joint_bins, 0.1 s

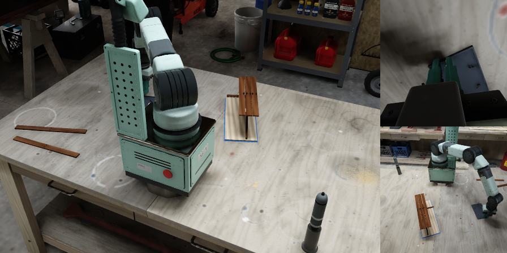R joints -44 71 -3 64 5 46 41, 445 387 34, -3 0 -100, -3 -100 0, 10. Camera -927 -554 1003, 72 37 -58, 45 -89 -1

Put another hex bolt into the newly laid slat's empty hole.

127 127 128 130 128 127 128 27
